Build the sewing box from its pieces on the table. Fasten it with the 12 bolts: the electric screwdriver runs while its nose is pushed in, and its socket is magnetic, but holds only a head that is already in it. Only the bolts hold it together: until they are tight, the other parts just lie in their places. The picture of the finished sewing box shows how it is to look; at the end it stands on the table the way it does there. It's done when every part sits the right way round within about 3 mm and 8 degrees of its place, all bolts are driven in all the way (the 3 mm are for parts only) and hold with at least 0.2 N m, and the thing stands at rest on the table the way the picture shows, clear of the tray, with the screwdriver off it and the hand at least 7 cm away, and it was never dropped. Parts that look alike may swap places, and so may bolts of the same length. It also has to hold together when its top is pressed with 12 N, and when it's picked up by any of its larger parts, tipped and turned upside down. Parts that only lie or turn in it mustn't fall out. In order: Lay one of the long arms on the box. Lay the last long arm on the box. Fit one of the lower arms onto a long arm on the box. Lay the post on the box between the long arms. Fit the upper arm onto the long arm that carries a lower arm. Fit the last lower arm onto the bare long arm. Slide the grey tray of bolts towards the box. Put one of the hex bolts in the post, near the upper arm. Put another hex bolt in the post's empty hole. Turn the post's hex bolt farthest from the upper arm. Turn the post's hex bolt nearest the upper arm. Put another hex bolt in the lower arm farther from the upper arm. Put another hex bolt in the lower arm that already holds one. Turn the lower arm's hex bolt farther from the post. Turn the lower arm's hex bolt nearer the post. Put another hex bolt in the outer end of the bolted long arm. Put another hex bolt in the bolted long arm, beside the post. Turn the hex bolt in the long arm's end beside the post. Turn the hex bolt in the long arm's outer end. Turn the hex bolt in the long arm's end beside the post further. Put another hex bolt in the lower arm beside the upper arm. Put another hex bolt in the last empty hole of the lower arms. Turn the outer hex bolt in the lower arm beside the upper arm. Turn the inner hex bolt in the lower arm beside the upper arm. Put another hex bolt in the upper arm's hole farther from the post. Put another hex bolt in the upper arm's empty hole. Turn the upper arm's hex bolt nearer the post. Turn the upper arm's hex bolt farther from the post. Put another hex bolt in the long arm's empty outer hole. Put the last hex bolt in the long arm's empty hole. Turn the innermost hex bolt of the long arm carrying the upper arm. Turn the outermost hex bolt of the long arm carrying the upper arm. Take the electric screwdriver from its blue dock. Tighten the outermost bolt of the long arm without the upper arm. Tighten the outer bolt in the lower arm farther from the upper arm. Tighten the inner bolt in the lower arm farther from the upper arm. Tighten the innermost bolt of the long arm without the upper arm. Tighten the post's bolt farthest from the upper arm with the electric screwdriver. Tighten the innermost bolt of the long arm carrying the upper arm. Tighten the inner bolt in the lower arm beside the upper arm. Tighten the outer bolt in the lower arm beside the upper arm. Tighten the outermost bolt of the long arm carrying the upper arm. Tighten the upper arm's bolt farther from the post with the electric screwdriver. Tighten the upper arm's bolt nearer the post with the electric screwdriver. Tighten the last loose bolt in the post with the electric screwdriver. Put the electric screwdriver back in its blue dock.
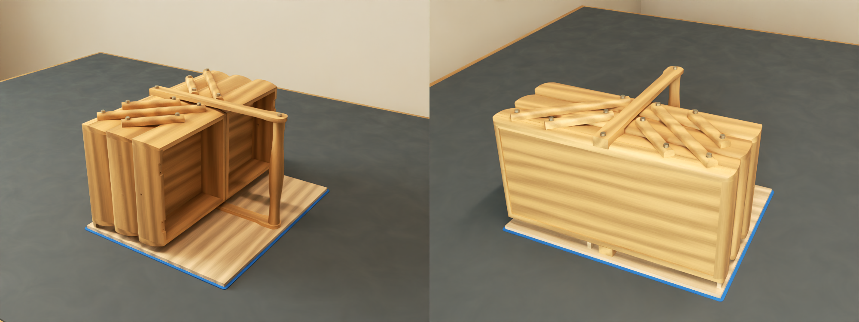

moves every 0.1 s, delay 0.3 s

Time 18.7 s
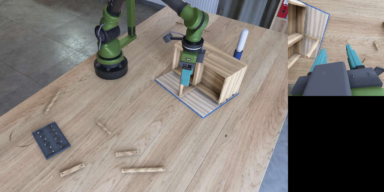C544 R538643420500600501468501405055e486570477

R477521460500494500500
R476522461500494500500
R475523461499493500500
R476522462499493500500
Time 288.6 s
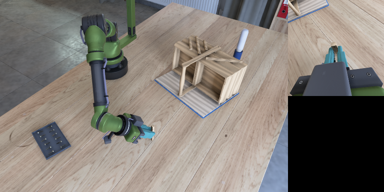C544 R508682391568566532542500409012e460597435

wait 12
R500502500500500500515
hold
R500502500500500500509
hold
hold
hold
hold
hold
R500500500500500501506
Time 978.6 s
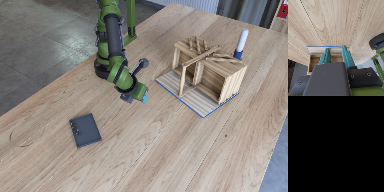C544 R496657410528584546414500551034e469577454

R456516492505508496500e487518482
R455517493506508496500e494522480
R457516496505508496500e494523480
R456516498505509496500e491524482
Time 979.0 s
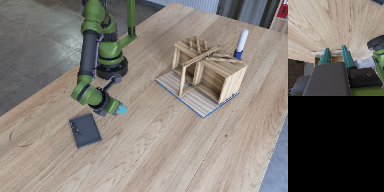C544 R477664405539578549421501562034e460584446

R456516500505509495500e488526482
R456516502504508495500e484528483
R456515504504508495500e482529485
R458515505504508496500e479530487
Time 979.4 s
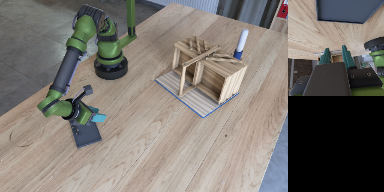C544 R458671403550571549430500571034e457593438

R465516505504506497500e481528490
R474516504503505497500e484525492
R486514502
R495511500
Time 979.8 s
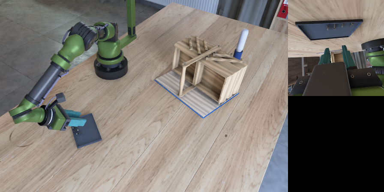C544 R439678404561564546439500580034e449606431

Re503506497
R500502500
hold
hold
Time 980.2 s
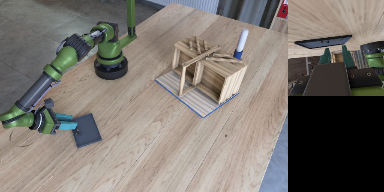C544 R432684405565561545443500582034e444614429

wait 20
R500500500500500500474
R501501502
R503502503
R505503504
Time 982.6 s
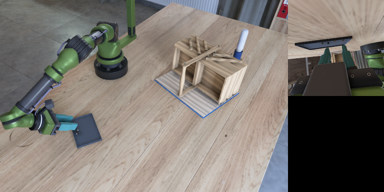C544 R432684405565561545443500582034e445615428

R506503504
R504504503
R502504501
R501503501
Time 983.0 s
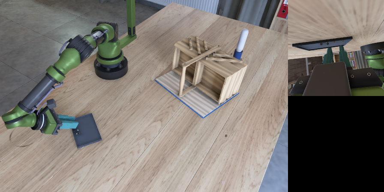C544 R434685406565561545443500582013e446614428

R501502501
R501503500
R500503500
R500503500
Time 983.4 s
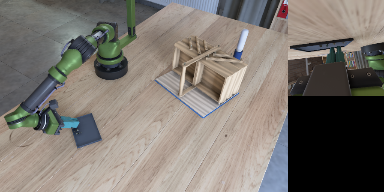C544 R435687407565561545443500582006e448615428

R500503500
R500503500
R500503500
hold
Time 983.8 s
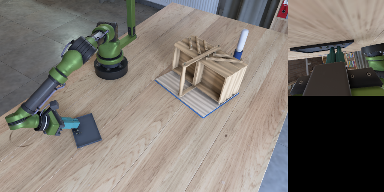C544 R435688407565561545443500582006e448616427

R500501500
R500501500500500500494
hold
hold
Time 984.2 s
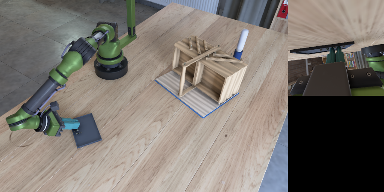C544 R435689407565561545443500582006e448616427

hold
hold
hold
hold
hold
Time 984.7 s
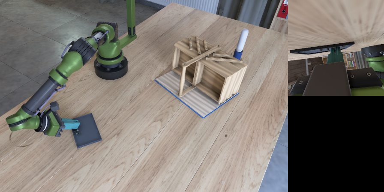C544 R435689407565561545443500582002e448616427

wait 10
R500500500
R500497500
R501494501
R505493503
R510494505
R513496506
R512499506
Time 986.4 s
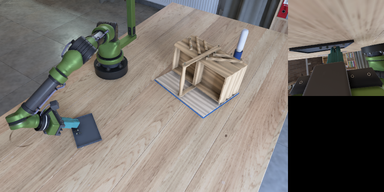C544 R435687407565561545443500582002e448615427

R508503505
R504506503
R501506501
R500505499500500500515
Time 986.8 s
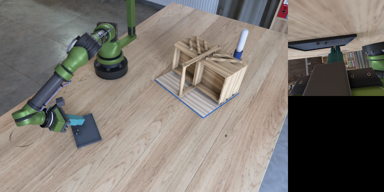C544 R440686410565561545443500582002e453612428

R500503499500500500507
hold
hold
hold
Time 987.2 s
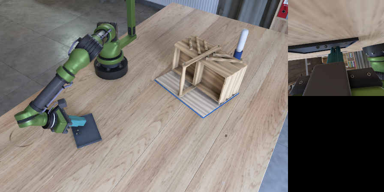C544 R441689410565561545443499582002e454613427

hold
hold
hold
hold
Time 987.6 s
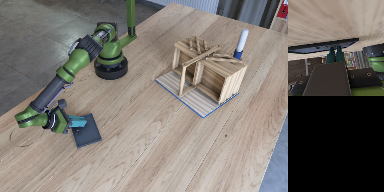C544 R441689410565561545443499582007e454613427

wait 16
R500497500
R500493500500500500509
R499488500
R497484499500500500526
R495487497
R493494495
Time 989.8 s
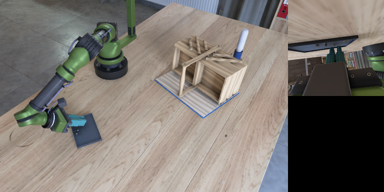C544 R441687410565561545443499582007e454612428

R496501496
R498505499e501507497
hold
hold
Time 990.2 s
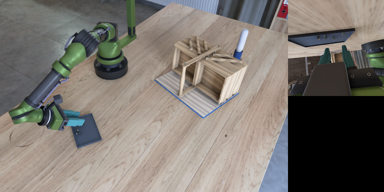C544 R438683408564561545443499582033e452610429

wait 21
R500501500500500500478
R500503500
R500504499
R500504499500499500500
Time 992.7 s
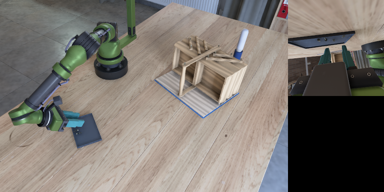C544 R438684408565561545443499582033e452611428

R500504500
R500504500
R500504500
R500503499
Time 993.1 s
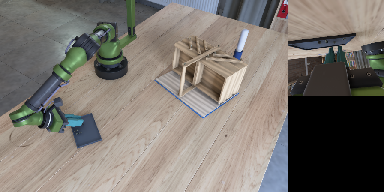C544 R438685408564561546442499582011e452613428

R500503499
R500504500
R500504500
R500503500
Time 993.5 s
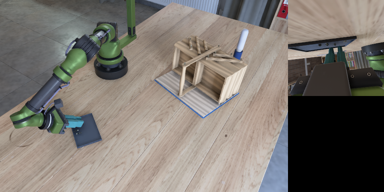C544 R438687408564561546442499581011e452614427

R500502500
R500502501
R500502500
R501502500
